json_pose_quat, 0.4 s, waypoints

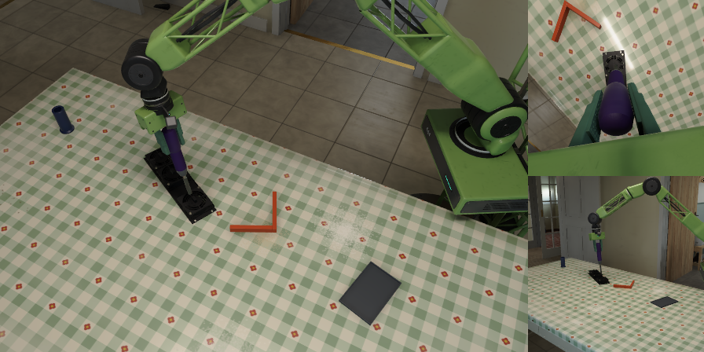R 945 104 233, -13 14 -98, 74 67 0, 37. Base. Camera 755 890 1084, -3 -62 -78, -100 5 0
{"arm": {"position": [0.945, 0.104, 0.233], "rotation": [0.088, -0.405, -0.909, -0.040], "gripper": 0.037}, "base": [0.000, 0.000, 0.000]}

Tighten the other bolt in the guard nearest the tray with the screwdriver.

{"arm": {"position": [0.940, 0.142, 0.238], "rotation": [0.039, -0.152, -0.987, -0.030], "gripper": 0.028}, "base": [0.000, 0.000, -0.001]}
